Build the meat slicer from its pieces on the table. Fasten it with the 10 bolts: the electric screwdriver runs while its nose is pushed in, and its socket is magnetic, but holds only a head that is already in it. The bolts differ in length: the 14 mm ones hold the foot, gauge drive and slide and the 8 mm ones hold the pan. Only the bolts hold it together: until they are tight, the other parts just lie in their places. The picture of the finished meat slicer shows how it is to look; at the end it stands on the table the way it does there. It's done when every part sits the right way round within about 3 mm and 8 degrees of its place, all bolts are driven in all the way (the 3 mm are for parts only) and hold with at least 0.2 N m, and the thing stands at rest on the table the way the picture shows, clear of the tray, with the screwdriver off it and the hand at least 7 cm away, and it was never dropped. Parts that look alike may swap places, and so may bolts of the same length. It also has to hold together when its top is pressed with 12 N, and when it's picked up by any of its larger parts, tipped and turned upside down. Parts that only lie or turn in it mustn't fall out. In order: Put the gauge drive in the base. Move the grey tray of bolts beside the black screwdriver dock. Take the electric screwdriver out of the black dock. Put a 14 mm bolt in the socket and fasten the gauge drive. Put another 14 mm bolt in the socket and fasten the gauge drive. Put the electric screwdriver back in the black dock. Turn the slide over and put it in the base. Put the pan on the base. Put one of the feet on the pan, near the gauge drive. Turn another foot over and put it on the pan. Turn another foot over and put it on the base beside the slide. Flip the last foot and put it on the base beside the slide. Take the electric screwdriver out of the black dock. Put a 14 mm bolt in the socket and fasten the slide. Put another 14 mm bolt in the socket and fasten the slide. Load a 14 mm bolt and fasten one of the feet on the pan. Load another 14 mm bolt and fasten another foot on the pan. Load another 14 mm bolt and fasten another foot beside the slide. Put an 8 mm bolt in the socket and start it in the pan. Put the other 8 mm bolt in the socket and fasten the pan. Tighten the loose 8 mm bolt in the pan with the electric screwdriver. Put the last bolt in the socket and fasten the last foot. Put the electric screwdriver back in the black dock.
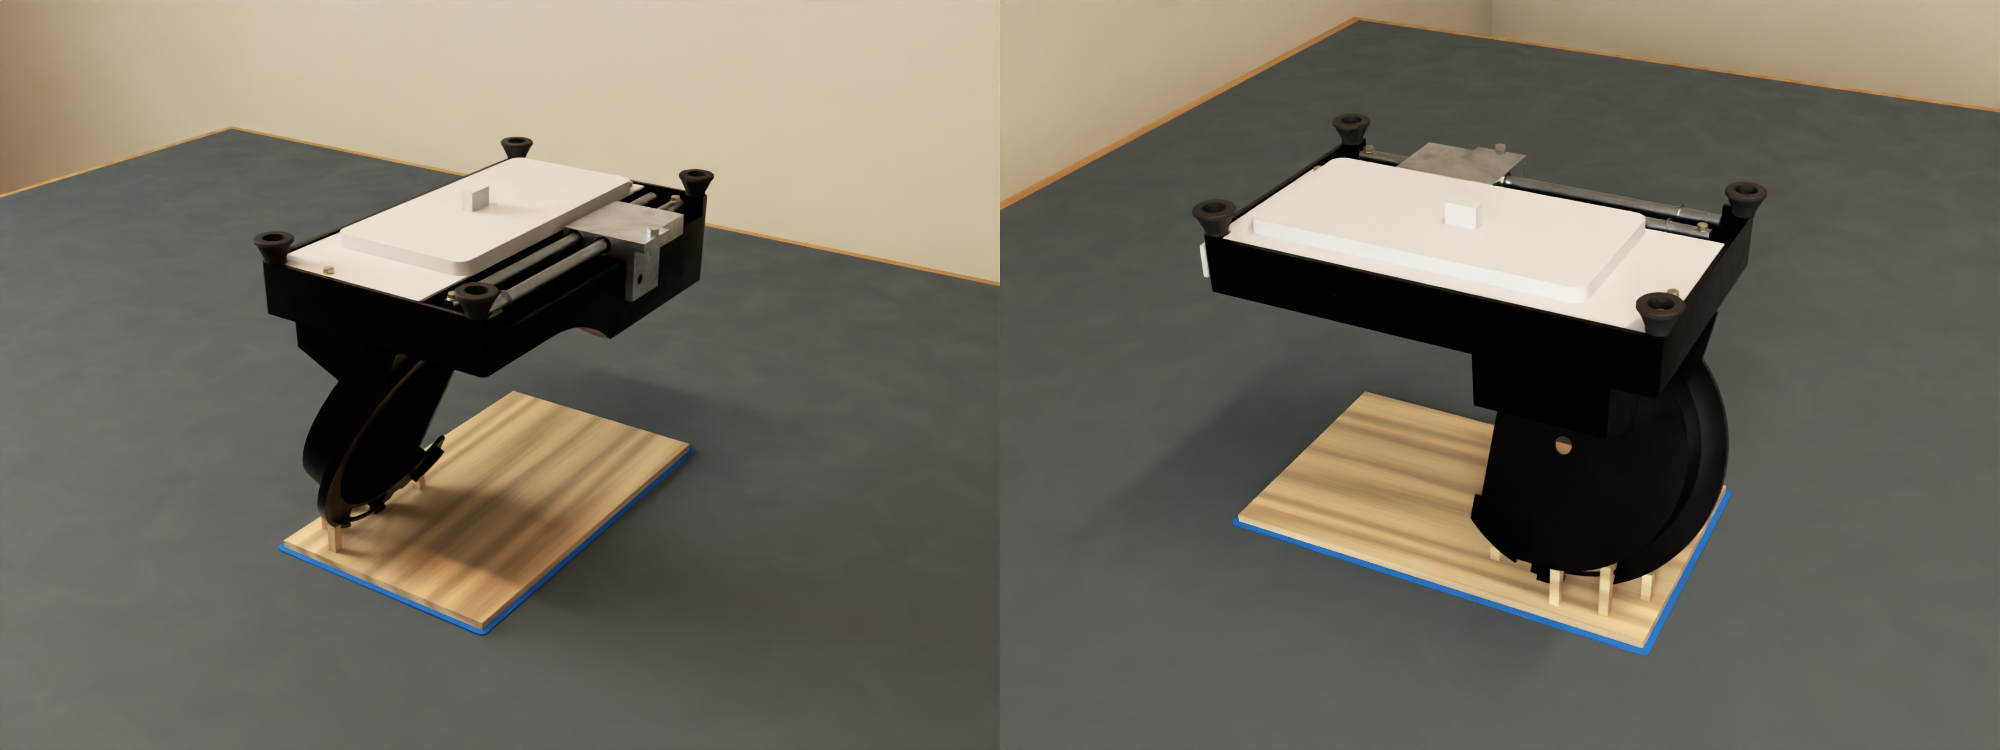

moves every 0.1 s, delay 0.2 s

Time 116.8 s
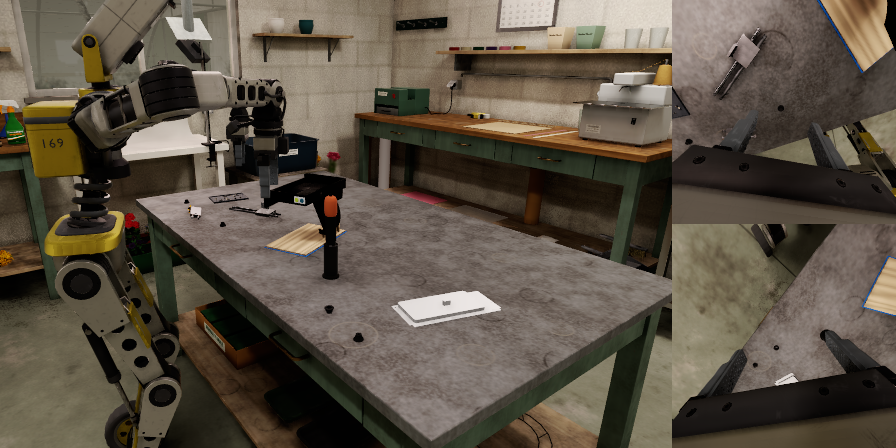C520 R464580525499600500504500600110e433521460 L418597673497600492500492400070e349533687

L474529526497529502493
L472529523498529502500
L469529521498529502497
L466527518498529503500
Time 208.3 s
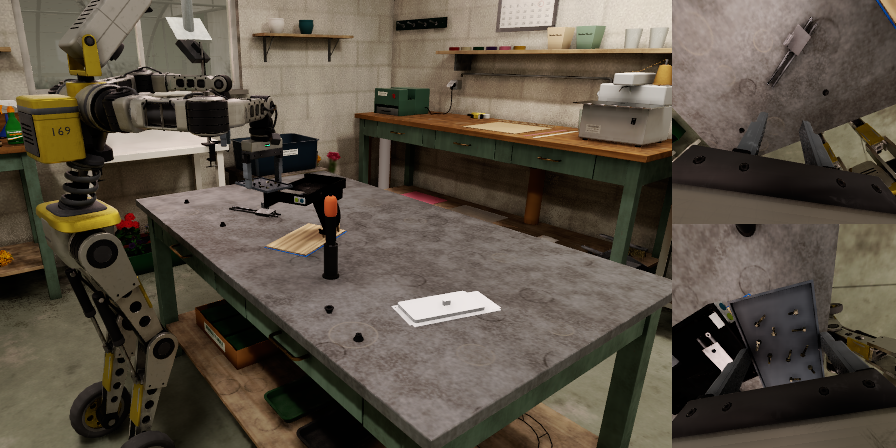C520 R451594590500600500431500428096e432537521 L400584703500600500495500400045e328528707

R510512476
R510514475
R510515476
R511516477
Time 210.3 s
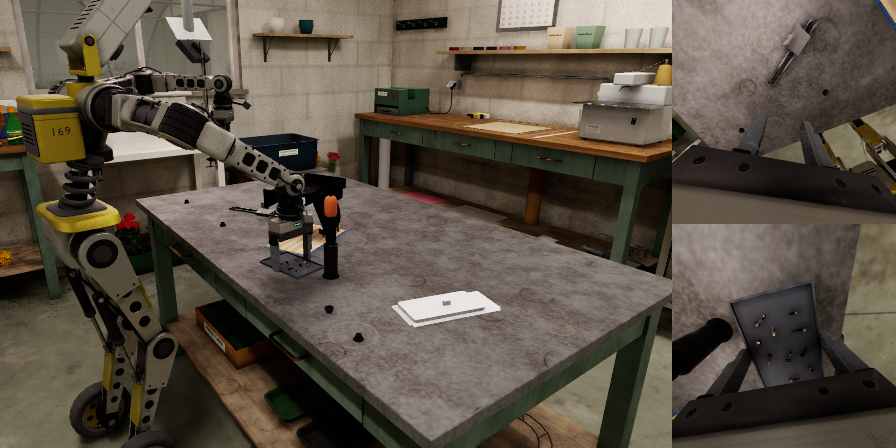C520 R475636541500600501431501427096e422541509 L400584703500600500495500400045e328528707

R505507488
R504504490
R502502494
R501500497
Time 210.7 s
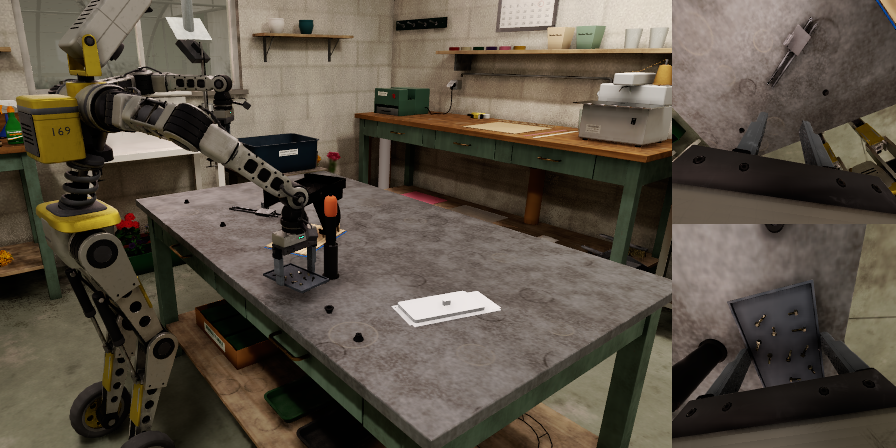C520 R477641535501600501431501427096e424542511 L400584703500600500495500400045e328528707

R501498499
hold
hold
hold
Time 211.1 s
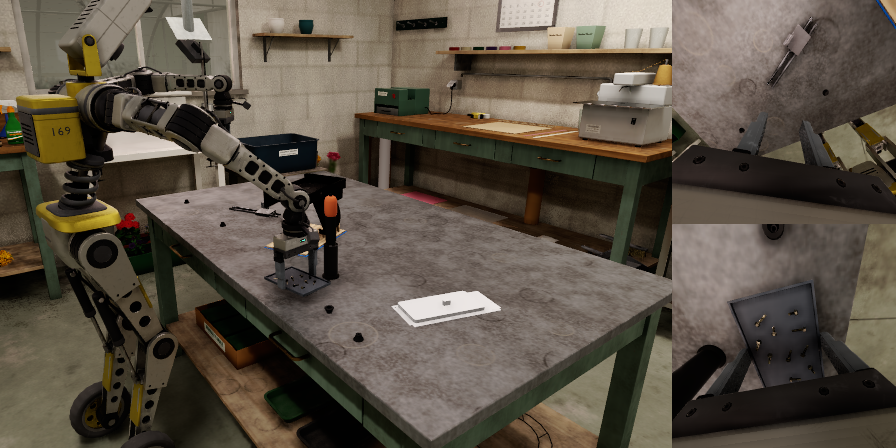C520 R478642533501600500431501427096e425542512 L400584703500600500495500400045e328528707

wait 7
R500498500
R500500500500499500500
R499503500
R499507500
R499509500
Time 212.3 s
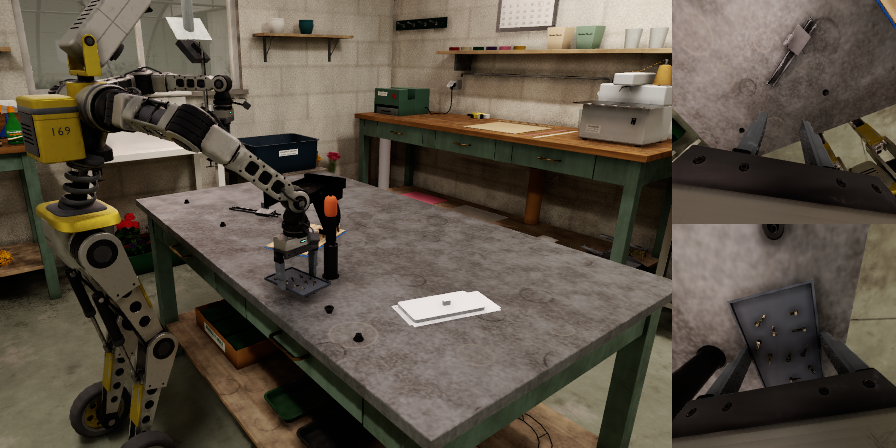C520 R478643533501600501432501427096e426542513 L400584703500600500495500400045e328528707

R500508501
R500506500
R499503500
R499501500
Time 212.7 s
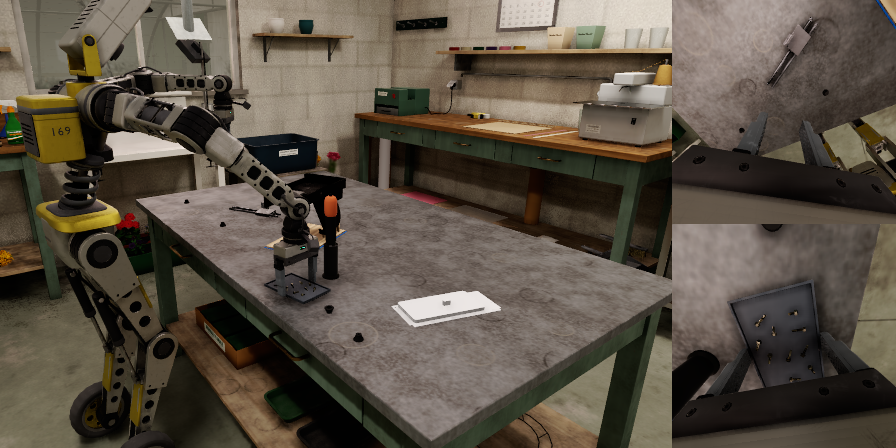C520 R478648534501600501432501427096e428544515 L400584703500600500495500400045e328528707

hold
R500499500
hold
hold
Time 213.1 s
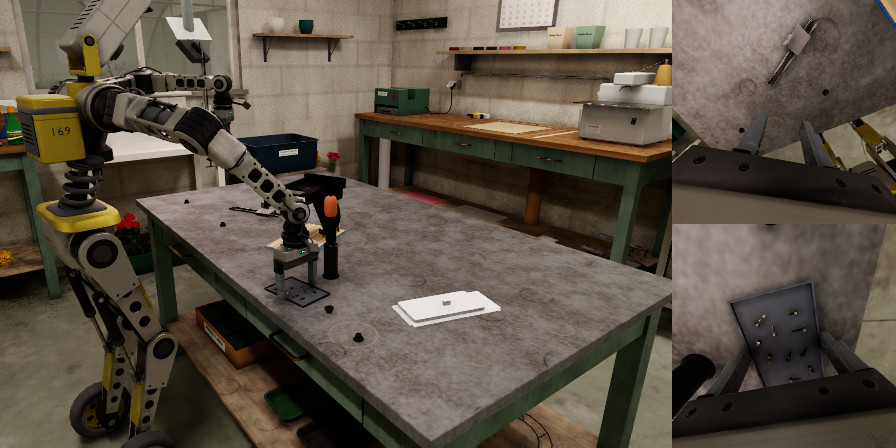C520 R478650534500600500432501427096e428545516 L400584703500600500495500400045e328528707

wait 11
R500498501
hold
hold
hold
R500500500500500500514
R500500500500500500511
hold
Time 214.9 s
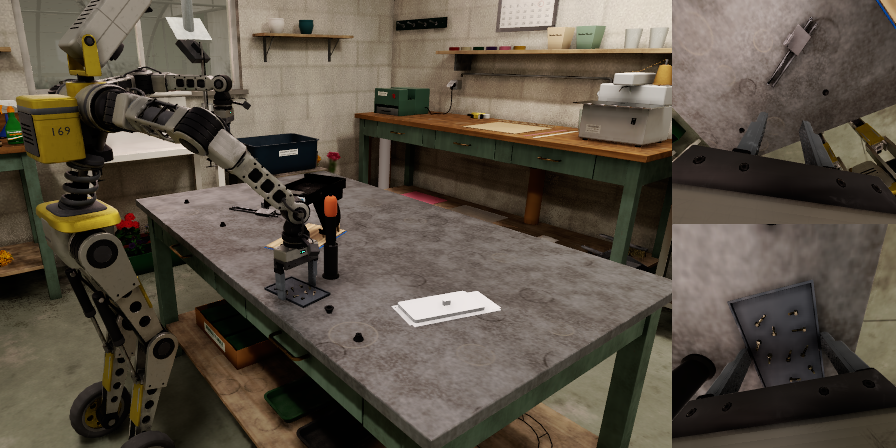C520 R478650534500600500432501427096e429545516 L400584703500600500495500400045e328528707

hold
R499498499
R499493499
R499485500
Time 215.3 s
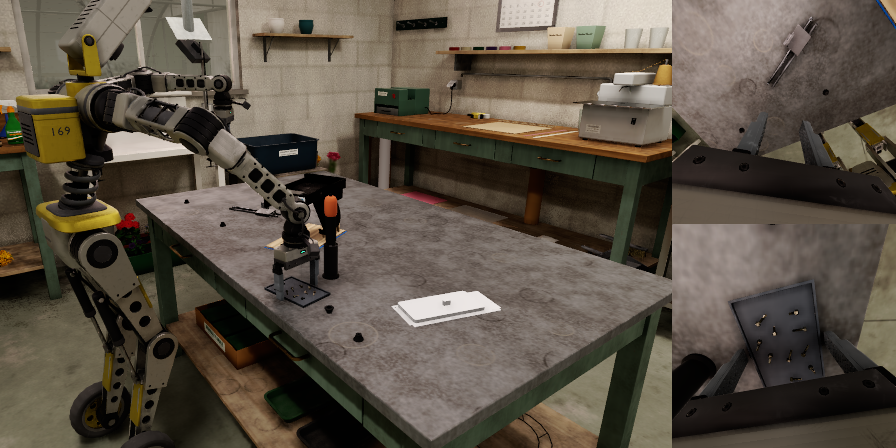C520 R478650534500600500432501427107e429545517 L400584703500600500495500400045e328528707

R500474500
R501464500
R500457500
R499456500
